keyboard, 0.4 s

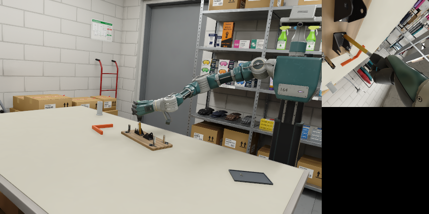R -128 263 1343, -66 6 75, -70 31 -64, 0, tips 35 65 102, 20 39 66, 5 38 66, -9 34 61, -22 33 58. Base. Camera 420, 2 18 98, 100 -9 0

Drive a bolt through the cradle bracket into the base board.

> d3 w4 k2 j1 ring -1 0 0
